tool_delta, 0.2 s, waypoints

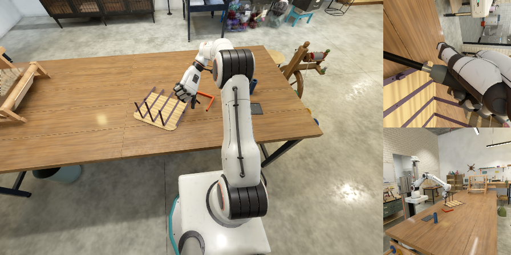R -84 652 626, -72 69 7, 2 13 -99, 0, tips 92 136 112, 31 64 110, 7 60 96, -17 61 86, -41 64 74. Base. Camera 789, 0 85 53, 100 0 0

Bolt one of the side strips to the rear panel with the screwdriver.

R479479504512491512500t500500500i500501495m500502497r500501499l500500500 B500500500
